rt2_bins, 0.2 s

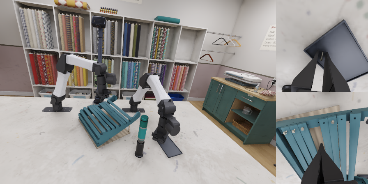R 159 37 133, 3 9 -100, -53 85 6, 0. L 429 427 15, -1 0 -100, 60 80 -1, 16. Camera 990 135 556, -91 18 -37, 15 98 11

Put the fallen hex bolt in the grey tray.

0 128 128 128 128 128 128 255 128 128 128 128 128 127 199
